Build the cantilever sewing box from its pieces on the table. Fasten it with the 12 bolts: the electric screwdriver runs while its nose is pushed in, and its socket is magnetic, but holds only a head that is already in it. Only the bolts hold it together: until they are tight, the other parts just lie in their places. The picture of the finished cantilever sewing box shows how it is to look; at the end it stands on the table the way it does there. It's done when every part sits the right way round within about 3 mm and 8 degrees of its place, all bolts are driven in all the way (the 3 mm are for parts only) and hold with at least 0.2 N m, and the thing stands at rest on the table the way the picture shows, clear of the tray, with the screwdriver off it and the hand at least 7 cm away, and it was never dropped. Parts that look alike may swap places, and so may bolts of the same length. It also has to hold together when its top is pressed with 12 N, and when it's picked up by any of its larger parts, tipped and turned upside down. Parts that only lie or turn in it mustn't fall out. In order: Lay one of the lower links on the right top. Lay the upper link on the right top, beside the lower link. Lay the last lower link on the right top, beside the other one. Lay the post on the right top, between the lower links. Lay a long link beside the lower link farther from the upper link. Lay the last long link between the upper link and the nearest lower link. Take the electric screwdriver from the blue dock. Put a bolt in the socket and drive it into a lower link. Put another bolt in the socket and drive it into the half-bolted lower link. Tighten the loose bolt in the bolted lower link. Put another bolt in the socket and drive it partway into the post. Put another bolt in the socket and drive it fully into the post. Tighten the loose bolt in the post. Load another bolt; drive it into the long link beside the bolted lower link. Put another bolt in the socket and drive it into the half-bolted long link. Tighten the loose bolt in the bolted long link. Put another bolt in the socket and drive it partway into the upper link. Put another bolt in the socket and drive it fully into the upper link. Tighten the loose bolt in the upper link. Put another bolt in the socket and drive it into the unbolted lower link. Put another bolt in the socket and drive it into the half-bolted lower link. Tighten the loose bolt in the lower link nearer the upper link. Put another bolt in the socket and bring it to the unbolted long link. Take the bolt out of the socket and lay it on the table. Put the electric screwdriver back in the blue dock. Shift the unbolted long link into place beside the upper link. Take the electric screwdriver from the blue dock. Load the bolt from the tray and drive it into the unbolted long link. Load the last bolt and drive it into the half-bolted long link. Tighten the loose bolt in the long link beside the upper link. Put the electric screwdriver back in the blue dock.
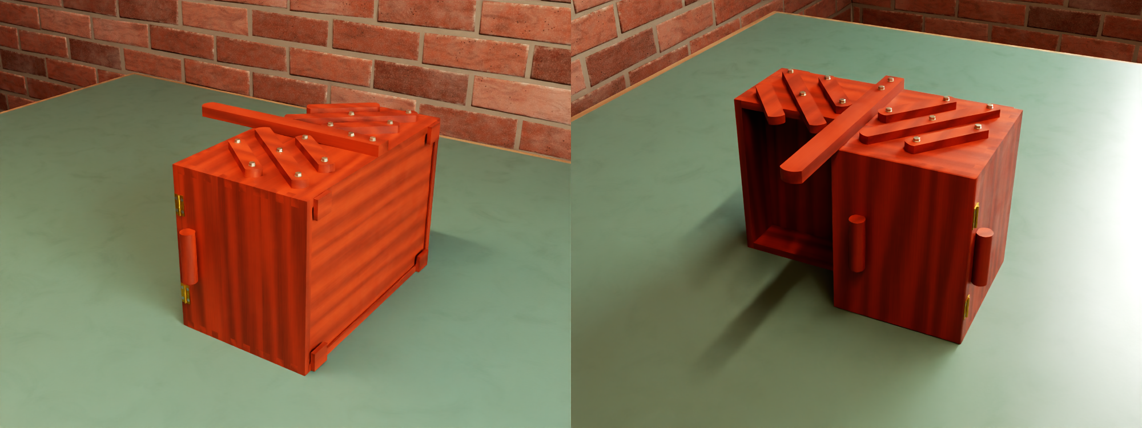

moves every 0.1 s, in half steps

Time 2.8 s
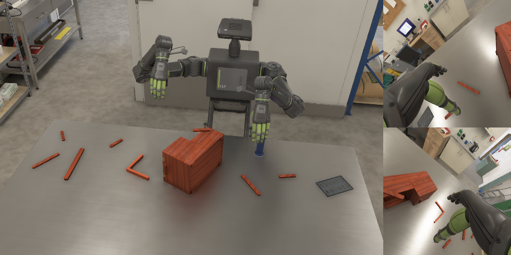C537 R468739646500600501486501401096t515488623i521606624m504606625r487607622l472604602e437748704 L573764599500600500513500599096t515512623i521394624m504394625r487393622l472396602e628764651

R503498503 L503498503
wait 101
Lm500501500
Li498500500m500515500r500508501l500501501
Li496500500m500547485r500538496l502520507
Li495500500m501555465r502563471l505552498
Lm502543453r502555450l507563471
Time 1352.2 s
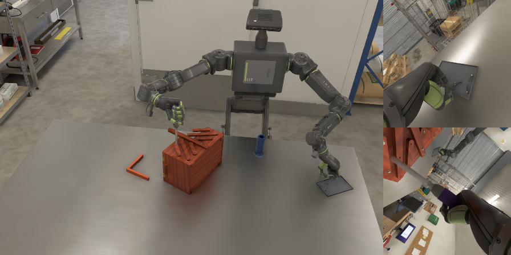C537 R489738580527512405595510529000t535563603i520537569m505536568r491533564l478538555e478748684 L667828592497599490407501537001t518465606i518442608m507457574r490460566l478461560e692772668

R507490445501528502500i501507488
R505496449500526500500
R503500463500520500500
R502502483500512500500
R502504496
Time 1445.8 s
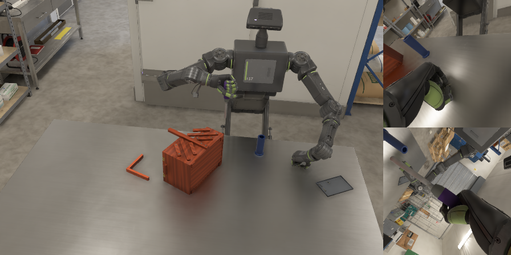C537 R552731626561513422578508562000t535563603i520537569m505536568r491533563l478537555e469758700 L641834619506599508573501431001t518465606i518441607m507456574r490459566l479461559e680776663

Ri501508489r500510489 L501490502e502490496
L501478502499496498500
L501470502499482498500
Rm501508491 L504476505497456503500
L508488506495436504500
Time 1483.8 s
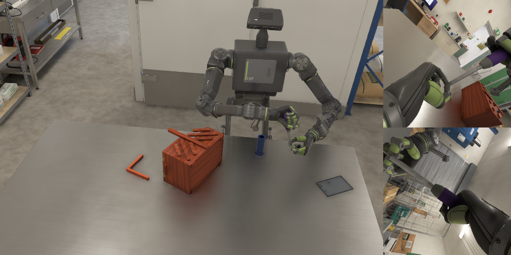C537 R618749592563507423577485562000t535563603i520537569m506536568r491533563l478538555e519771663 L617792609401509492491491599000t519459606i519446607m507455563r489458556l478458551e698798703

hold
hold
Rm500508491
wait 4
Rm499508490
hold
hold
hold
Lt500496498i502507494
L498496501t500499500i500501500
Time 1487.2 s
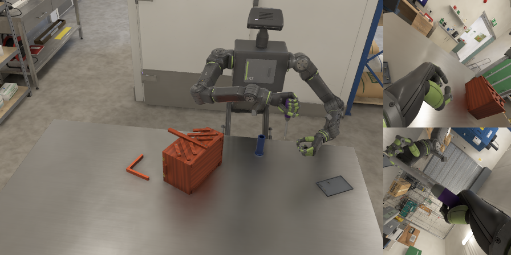C537 R616735594556511418583503556000t535563603i520537569m506536568r491533563l478538555e510749661 L626793610402517501500495600000t518464606i518441608m506457574r490460565l478460559e701796703

R405478501499508508500m499508491 L517490499491526476500
R395494499500506503500 L518490500491526476500
R395498499500504500500 L520492499491526476500
R395498499500504500500 L520492499491526476500
R397498497500506500500 L518490500491526476500
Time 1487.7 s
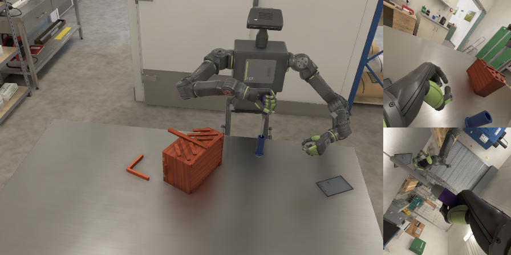C537 R587732594549512414586509550000t535563603i520537569m505536568r491533563l478538555e493750670 L633792610412541524527502596000t518464606i518441608m506457574r490460565l478460559e702789693

R394500497501506502500 L520490502492524475500
R395498496501506502500 L521490503491522474500
R394498494m500508491 L523490502489518471500
R397498497502504499500i502508489 L523492502489514468500
R395498499502506499500 L524492504489508468500
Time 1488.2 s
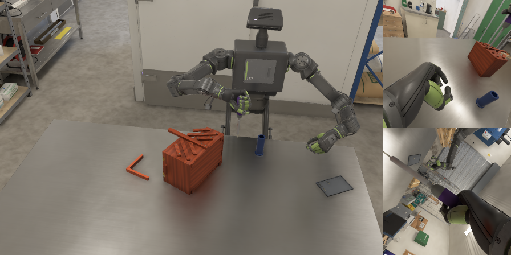C537 R558732593545513411588509546000t535563603i520537569m505536568r491533563l478538555e482753681 L640791610431564534545500589000t518464606i518441608m506457574r490460565l478460559e703781685

R398500499501506502500m501508490 L522492505489500468500
R397500497501506502500 L521492506488494466500
R398500496500506500500 L521494506486488467500
R398498496500506500500 L518496506487484469500
R399500498501506502500 L518498506489482471500
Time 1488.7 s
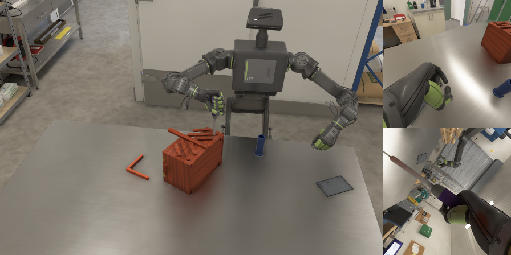C537 R530733592540512409591509541000t535563603i520537569m506536568r491533563l478538555e475754689 L646791611453585522538498592000t518464606i518441608m506457574r490460565l478460559e709774688

R399498498501506502500 L518498506488482473500
R399498498501506502500m500508491 L518504506488482473500e517478512
R413502499500506500500 L515512506490486475500
R445512499i501507489 L510522502492490484500
R473518499 L504530502496494493500
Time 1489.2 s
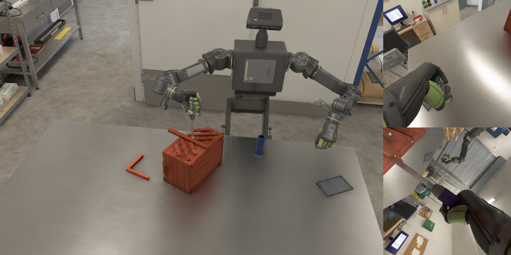C537 R506734591536512407592509537000t535563603i520537569m506536568r491533563l478538555e472753693 L651794611471595507524500597000t518464606i518441608m506457574r490460565l478460559e713770691

R493516501 L503526503
R501510502 L501516504
hold
hold
L501498502
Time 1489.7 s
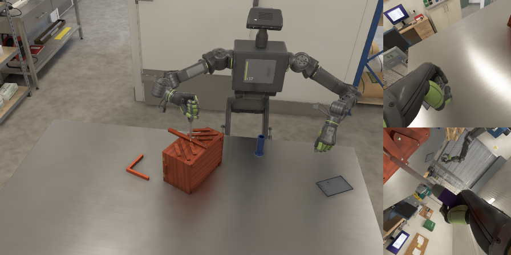C537 R505737591536512407593509537000t535563603i520537569m506536568r491533563l478538555e472754693 L651798611472596507523500597000t518464606i518441608m506457574r490460565l478460559e713771692

hold
hold
hold
Rm499508491
hold
Ri501508489
hold
Rm500508491
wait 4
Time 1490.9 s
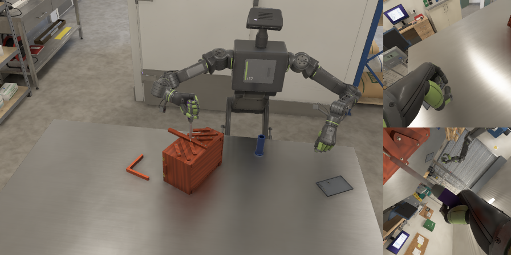C537 R505737591536512407593509537000t535563603i520537569m505536568r491533563l478538555e472754693 L651798611472596507523500597000t518464606i518441608m506457574r490460565l478460559e713771692

Rr500511489
Rm501508491
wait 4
Rr499510489
hold
hold
Rm500508491
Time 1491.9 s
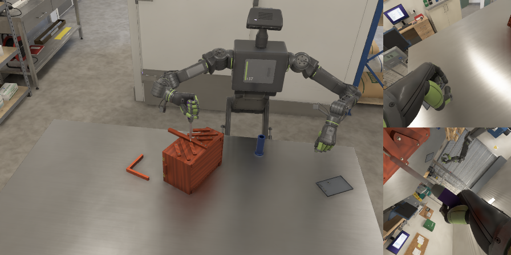C537 R505737590536512407593509537000t535563603i520537569m506536568r491533564l478538555e472754693 L651798611472596507523500597000t518464606i518441608m506457574r490460565l478460559e713771692

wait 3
Rr499510489
R500498500m499508491
R502500496
R504500492
R504500492
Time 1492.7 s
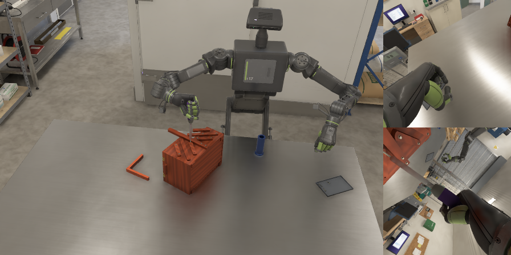C537 R505738590536512407593509537000t535563603i520537569m505536568r491533564l478538555e473754692 L651798611472596507523500597000t518464606i518441608m506457574r490460565l478460559e713771692

R503500495i501507488
R502500499
R501498502m500508490
R501498502
R501500502
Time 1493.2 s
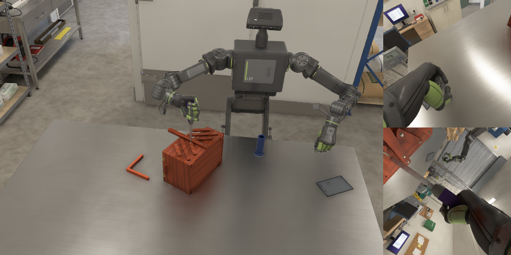C537 R506738588536512407593509537000t535563603i520537569m505536568r491533564l478538555e474754691 L651798611472596507523500597000t518464606i518441608m506457574r490460565l478460559e713771692

hold
R503498503m501508491
R503498503
R501500504
R500500503
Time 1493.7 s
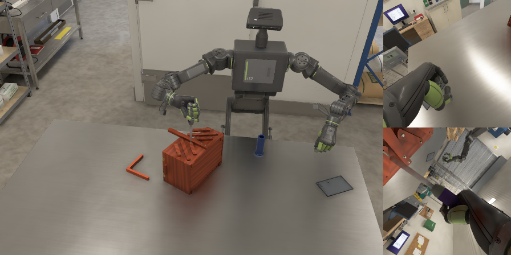C537 R506739588536512407593509537000t535563603i520537569m506536568r491533564l478538555e474754691 L651798611472596507523500597000t518464606i518441608m506457574r490460565l478460559e713771692

R500500503
R501500502
R503502503
R501502504
R500500503m500508491r499510489
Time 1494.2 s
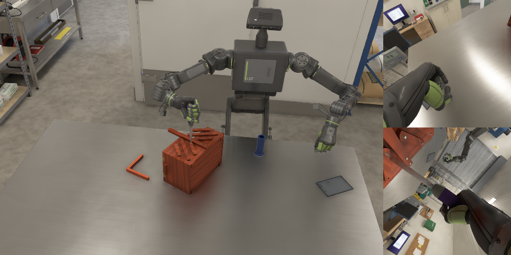C537 R506740588536512407593509537000t535563603i520537569m506536568r491533564l478538555e473755691 L651798611472596507523500597000t518464606i518441608m506457574r490460565l478460559e713771692

R500500503
R501502502
hold
R501500504
R501500504501500502500
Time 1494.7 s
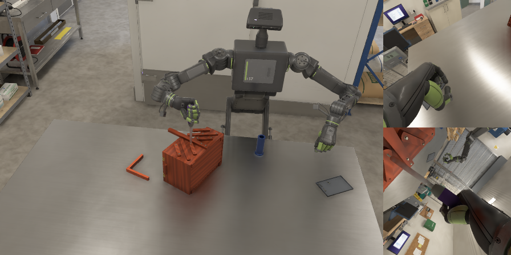C537 R506741588536512407593508537000t535563603i520537569m506536568r491533564l478538555e473755691 L651798611472596507523500597000t518464606i518441608m506457574r490460565l478460559e713771692

hold
hold
hold
Ri501508489m499508491
hold
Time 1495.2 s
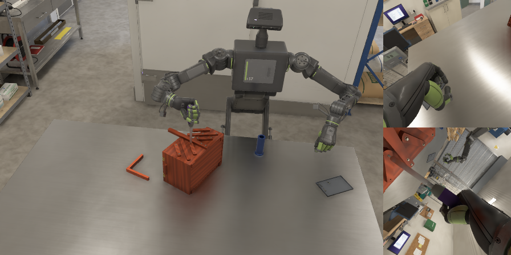C537 R506742588536512407593509537000t535563603i520537569m505536568r491533564l478538555e473755692 L651798611472596507523500597000t518464606i518441608m506457574r490460565l478460559e713771692

hold
hold
hold
R501498502m500508491
R501502502
R501506502
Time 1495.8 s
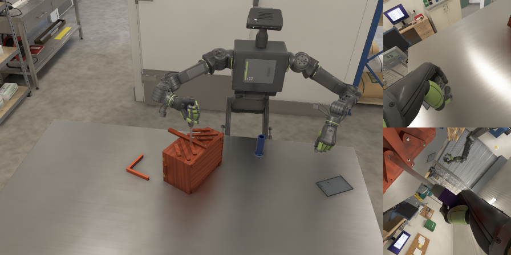C537 R506742588536512407593509537000t535563603i520537569m505536568r491533564l478538555e474756691 L651798611472596507523500597000t518464606i518441608m506457574r490460565l478460559e713771692

R501510502
R501512502m501508491
hold
hold
R502508499
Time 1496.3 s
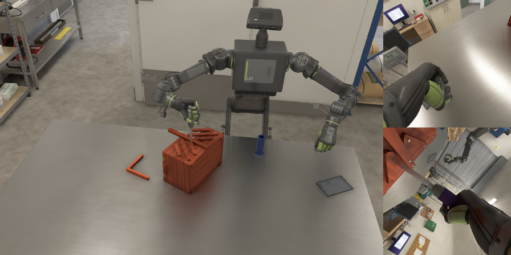C537 R506743588536513407593509537000t535563603i520537569m506536568r491533564l478538555e474756691 L651798611472596507523500597000t518464606i518441608m506457574r490460565l478460559e713771692

hold
R501508502
hold
R498508501
R498508501
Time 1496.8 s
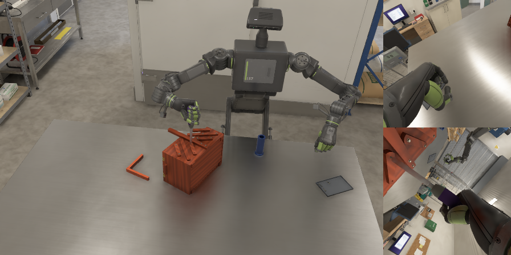C537 R506743588536513407593509537000t535563603i520537569m506536568r491533564l478538555e474756691 L651798611471596507523500597000t518464606i518441608m506457574r490460565l478460559e713771692

hold
R501510502
hold
hold
hold
